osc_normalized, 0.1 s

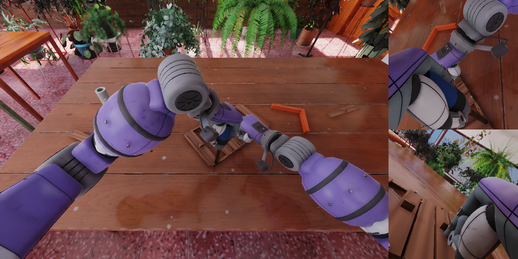R 552 -152 27, 47 27 -84, 73 42 54, 0, tips 21 44 81, 18 47 124, 6 44 75, -10 40 66. L 428 -72 142, 0 3 -100, -50 87 3, 27, tips 16 -27 124, 20 -70 125, 5 -68 124, -12 -65 121. Base. Head 0 50. Camera 182 0 478, 64 0 -77, 0 -100 0

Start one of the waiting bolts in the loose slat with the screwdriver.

[0.000, 0.000, 0.000, 0.000, 0.000, 0.000, 1.00, 0.000, 0.000, 0.000, 0.000, 0.000, 0.000, 0.000, 0.000, 0.000, 0.000, 0.000, 0.000, 0.017, 0.027, 0.003, -0.046, 0.026, 0.001, 0.74, 0.000, 0.000, 0.000, 0.000, 0.000, 0.000, 0.000, 0.000, 0.000, 0.000, 0.000, 0.000, 0.000, 0.000, 0.000, 0.000, 0.000]
